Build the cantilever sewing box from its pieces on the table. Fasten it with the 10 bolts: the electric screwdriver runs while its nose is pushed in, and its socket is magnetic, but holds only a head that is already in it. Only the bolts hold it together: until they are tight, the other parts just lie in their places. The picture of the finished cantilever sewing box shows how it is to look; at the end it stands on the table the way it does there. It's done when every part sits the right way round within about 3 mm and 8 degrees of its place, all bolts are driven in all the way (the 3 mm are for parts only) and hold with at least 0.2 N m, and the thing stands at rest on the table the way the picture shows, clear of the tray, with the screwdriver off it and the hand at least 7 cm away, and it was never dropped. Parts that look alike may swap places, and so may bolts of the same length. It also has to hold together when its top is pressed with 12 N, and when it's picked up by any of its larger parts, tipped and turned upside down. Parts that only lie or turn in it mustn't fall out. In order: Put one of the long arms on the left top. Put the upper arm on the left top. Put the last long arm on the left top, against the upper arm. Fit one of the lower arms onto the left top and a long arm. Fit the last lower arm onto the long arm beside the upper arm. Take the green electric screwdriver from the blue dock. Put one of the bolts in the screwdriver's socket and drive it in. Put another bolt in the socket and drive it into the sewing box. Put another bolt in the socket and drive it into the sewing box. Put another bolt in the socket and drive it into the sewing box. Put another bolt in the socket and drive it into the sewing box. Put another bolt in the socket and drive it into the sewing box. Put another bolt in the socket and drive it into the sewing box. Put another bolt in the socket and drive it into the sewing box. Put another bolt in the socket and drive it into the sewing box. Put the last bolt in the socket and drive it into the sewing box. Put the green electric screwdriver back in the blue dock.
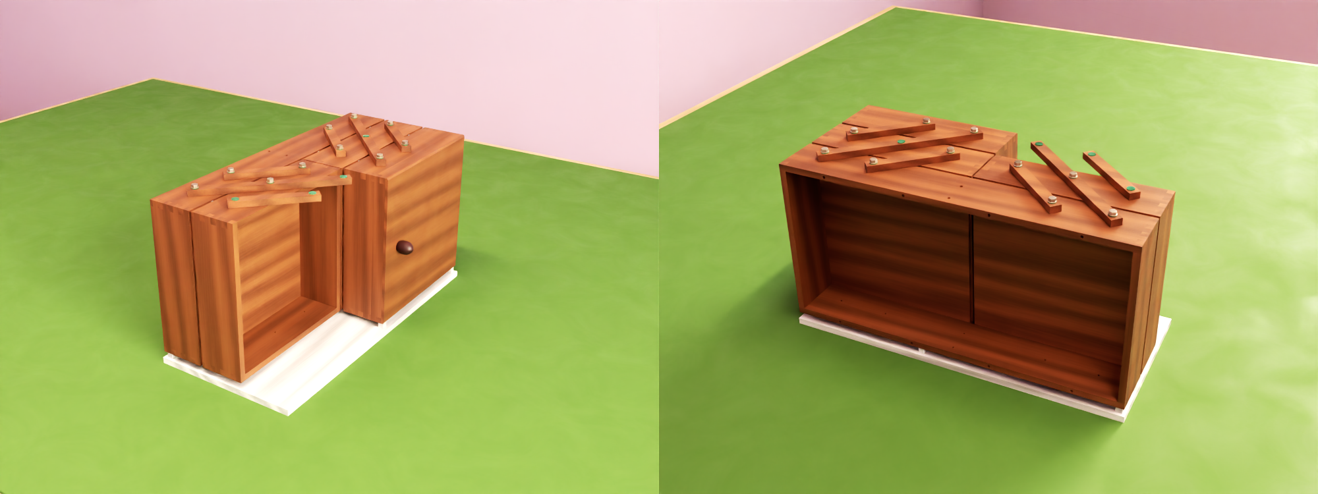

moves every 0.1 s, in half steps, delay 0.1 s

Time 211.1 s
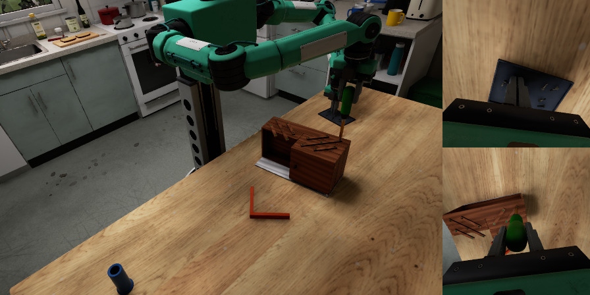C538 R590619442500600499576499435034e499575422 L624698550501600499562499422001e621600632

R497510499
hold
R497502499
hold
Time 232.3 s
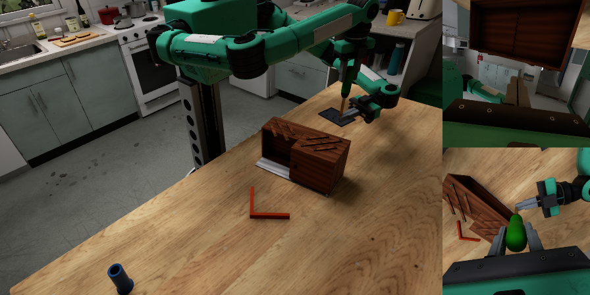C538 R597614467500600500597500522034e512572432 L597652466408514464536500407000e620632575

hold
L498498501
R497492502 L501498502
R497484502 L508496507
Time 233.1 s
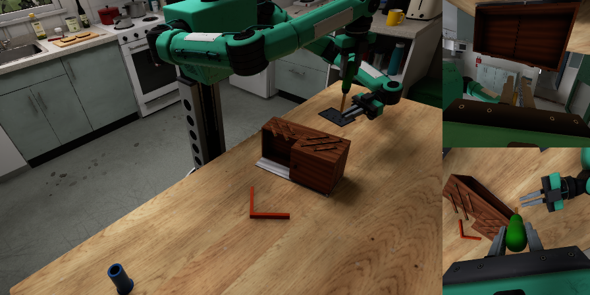C538 R597609467500600500597500522034e512570433 L602653471409520463538501408011e622630578

R468482479 L508526567522490474500
R450496464 L504528564521488472500
R436506451 L505532562521488472500
R426508443 L508530562521490472500
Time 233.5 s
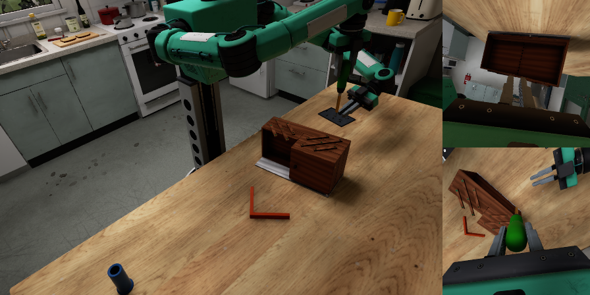C538 R590607461500600500597500522034e506569428 L605659485419543460547507412011e625623594

R421506441 L509528564519490473500
R418506445 L510526563519490473500
R419508447 L512526562522490474500
R422512448 L509526561522490474500
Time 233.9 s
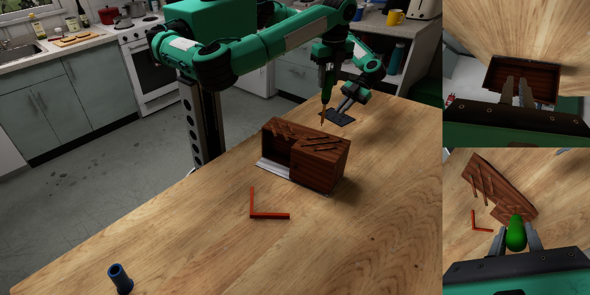C538 R573609449500600500597500522034e490572416 L607666498433564462555509417011e626615607

R429514451 L506528563521490472500
R441514460 L505530566521490472500
R456514472 L505530566521488472500
R475514484 L507528565521488472500
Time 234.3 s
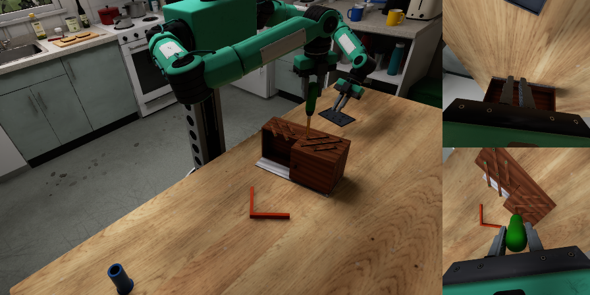C538 R560613439500600500597500522034e475575408 L609673512450581469564510423011e625607618

R490510494 L508528567522490474500
L512526569522490474500
L513526571522490474500
L512524569519490473500
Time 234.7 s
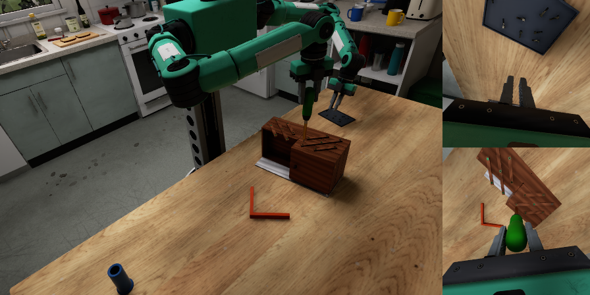C538 R558615438500600500597500522034e471576407 L612679526470593479571508430011e624602626

L511524568521490472500
L510522566521490472500
L507524561520490475500
L505530553518490478500
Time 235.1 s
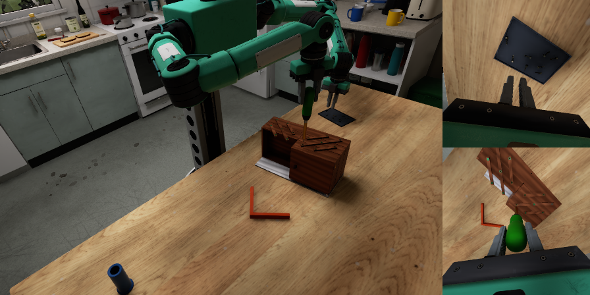C538 R558615438500600500597500522034e471576407 L615684541490599492578503437011e621598632

L503532537513494483500
L499526519507498492500
L498516505
L498506501
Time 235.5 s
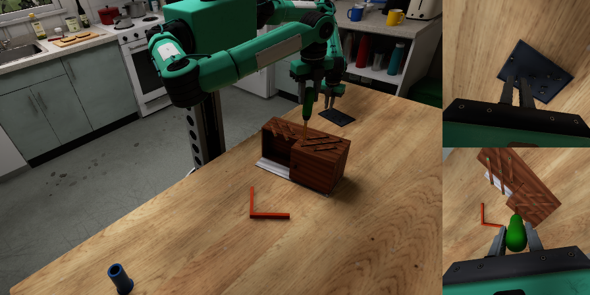C538 R558615438500600500597500522034e471576407 L616691547500600500580500440011e621599633

hold
hold
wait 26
R495504503 L497506499e506500490
R495512507 L496516498
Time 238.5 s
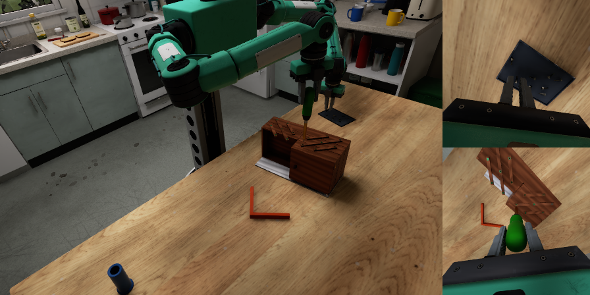C538 R558615438500600500597500522034e471576407 L616691547500600500580500440011e621600633

R495516507 L498524497
R497514506 L499530498
R498512504 L499526498
R497508502 L500516500500500500496
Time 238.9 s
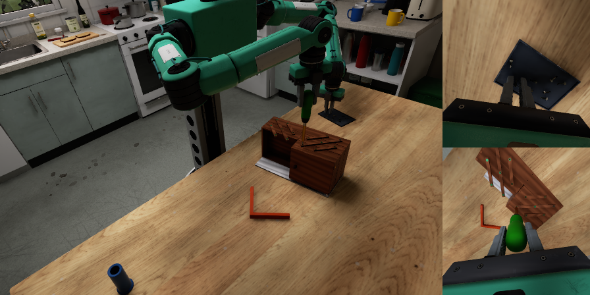C538 R558618439500600500597500522034e471578407 L616697546500600500580500440011e621601631

R498506501 L498506501
R497508499
R497508499502498499500
R498508501
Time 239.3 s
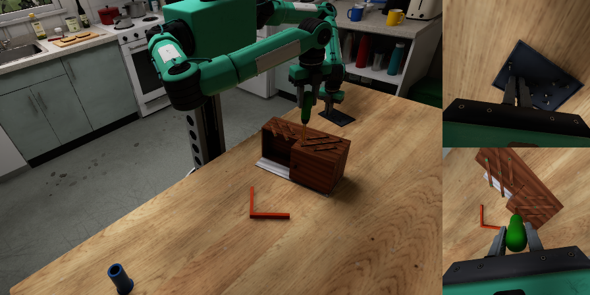C538 R558619439500600500597500522034e472579407 L616699547500600500580500440005e622602630

hold
R497498502
hold
L497502499499500498495
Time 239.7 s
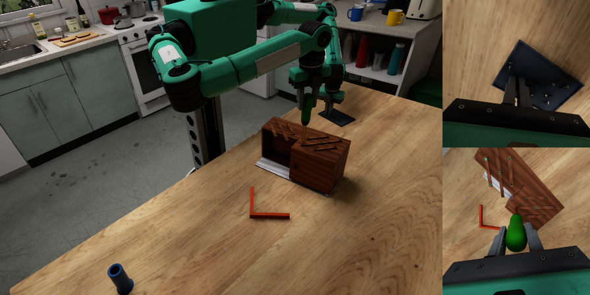C538 R558621439500600500597500523034e471580407 L616699547500600500580500440004e622602630

R498498501
L499502498500500500500
hold
hold
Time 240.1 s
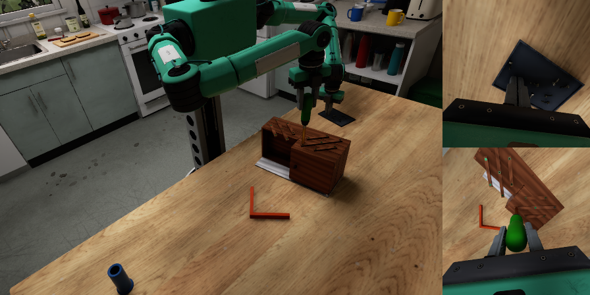C538 R558621439500600500597500523034e471580407 L616699547500600500580500440001e622603630

hold
hold
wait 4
L498500501
L497494499
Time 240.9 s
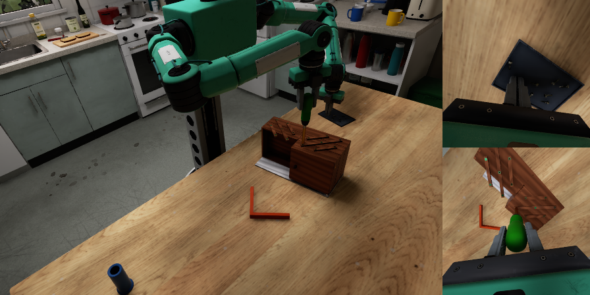C538 R558621439500600500597500523034e471580407 L616699546500600500580500440001e622603630

R497496502 L496484498
R497498502 L494464485495500503500
R496502500 L490448471489502509500
R496506500 L484448452482504517500
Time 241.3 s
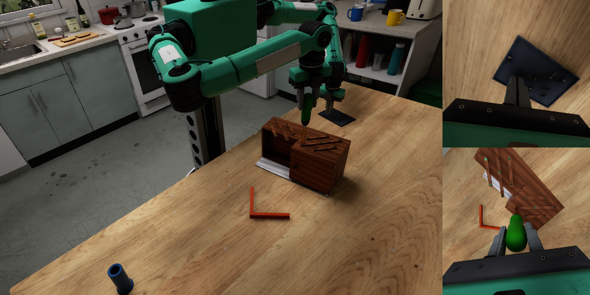C538 R558621439500600500597500523034e471580407 L615694544498600497580500440001e622601630

R497508502 L481458435478504522500
R498508501 L481466426474504524500
R499508498 L482468427473504525500
R497506499 L481466430473504525500
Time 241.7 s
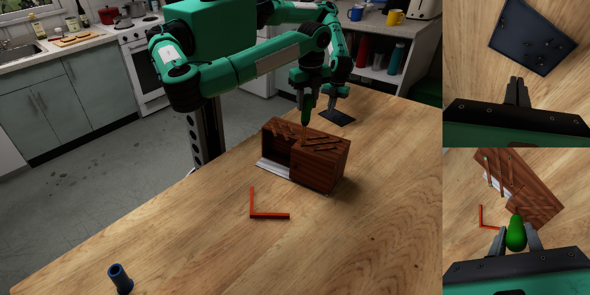C538 R558621439500600500597500523034e471580407 L612685530482597481578502437001e622601629

L480464428473504525500
L480464428473504525500
L483464429473504525500
R497502502 L481464430474504524500
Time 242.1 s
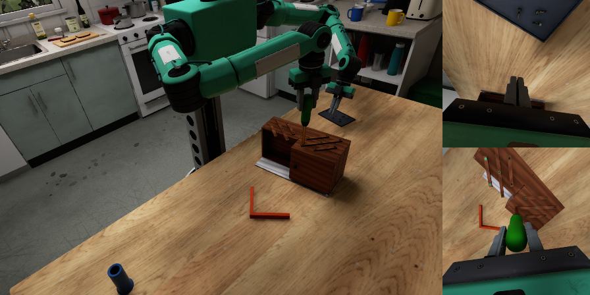C538 R558621439500600500597500523034e471580407 L608678515464586464575504434001e624604625

R497500502 L482462432474504524500e507520468
R497498502 L481460430473504525500
R497498502 L482460427472504523500
R497498502 L481464430472504523500
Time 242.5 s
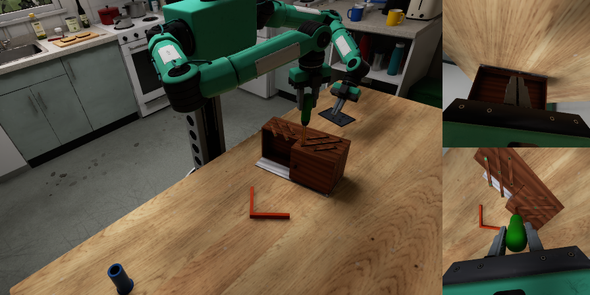C538 R558621439500600500597500523034e471580407 L605670500449570450572504431001e625609619

L484462431473504525500
L483460434474504524500
L480458433474504524500
L480462433473504525500
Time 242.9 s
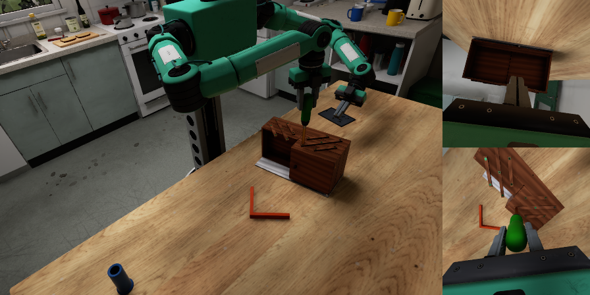C538 R558621439500600500597500523034e471580407 L602662485436548440569503428001e624617610

R497498502 L480468433473504525500
L482470436474502524500
L485470442477502520500
L488476459483502514500
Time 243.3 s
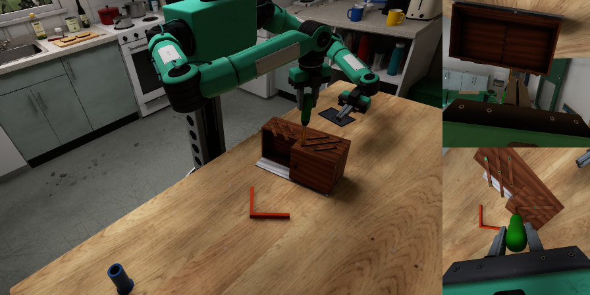C538 R558621439500600500597500523034e471580407 L598656471428524435567501426001e622629599

L488482475490502510500
L493490488494500506500
L495494496
hold
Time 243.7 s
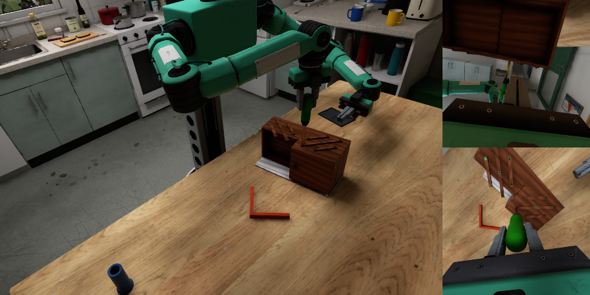C538 R558621439500600500597500523034e471580407 L597653466426514434566500425001e619634593

hold
hold
hold
hold
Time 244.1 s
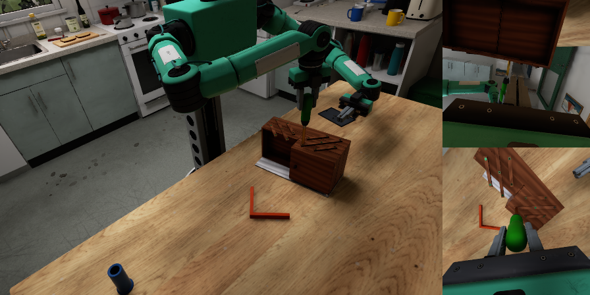C538 R558621439500600500597500523034e471580407 L597653466426514434566500425001e619634593

R497502502
R497506502
R497508502
R496510500
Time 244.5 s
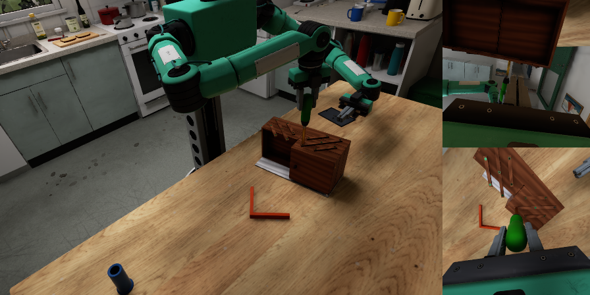C538 R557621439500600499597500523034e471580407 L597653466426514434566500425001e619634593

hold
R498506501
hold
R498506501
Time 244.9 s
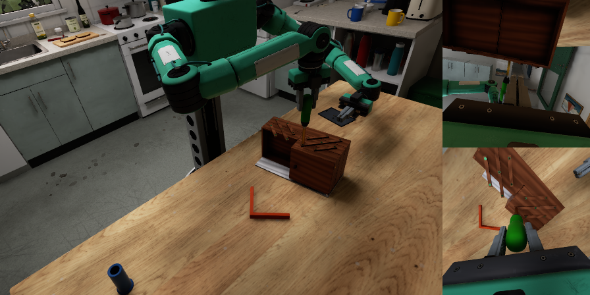C538 R557622439500600500597500523034e471580407 L597653466426514434566500425001e619634593

hold
R497506502
hold
hold
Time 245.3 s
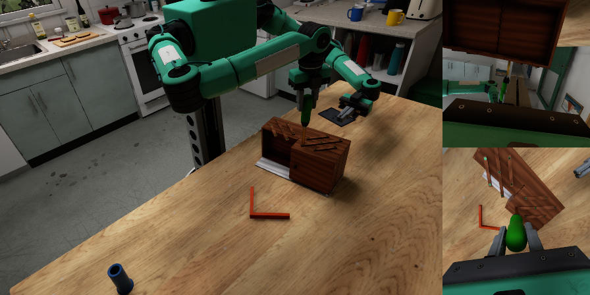C538 R558622439500600499597500523034e471580407 L597653466426514434566500425001e619634593

R497506502
hold
hold
R497506502
